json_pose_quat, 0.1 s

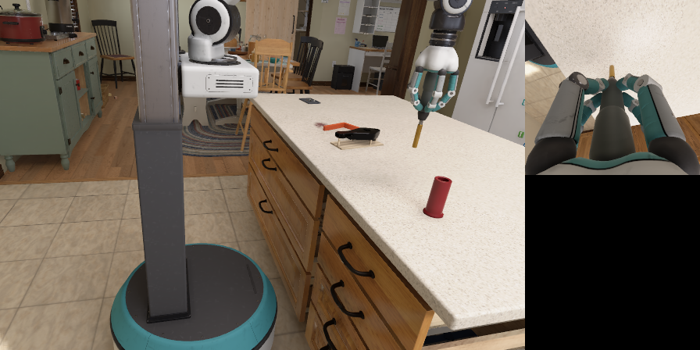R 595 -237 995, 0 -1 -100, 31 -95 1, 23, tips 0 -23 146, 21 -6 146, 11 15 146, -10 14 146, -18 -6 146. Base. Camera -55 -1029 1184, 24 88 -41, 97 -23 6
{"arm": {"position": [0.595, -0.237, 0.995], "rotation": [0.007, 0.988, 0.157, -0.001], "gripper": 0.023, "thumb": [0.000, -0.023, 0.146], "index": [0.021, -0.006, 0.146], "middle": [0.011, 0.015, 0.146], "ring": [-0.010, 0.014, 0.146], "little": [-0.018, -0.006, 0.146]}, "base": [0.000, 0.000, 0.000]}

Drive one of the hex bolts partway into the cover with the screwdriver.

{"arm": {"position": [0.603, -0.185, 0.994], "rotation": [0.002, 0.978, 0.207, 0.001], "gripper": 0.020, "thumb": [0.000, 0.006, 0.126], "index": [-0.020, 0.006, 0.111], "middle": [-0.014, -0.020, 0.110], "ring": [0.014, -0.019, 0.110], "little": [0.023, 0.007, 0.109]}}
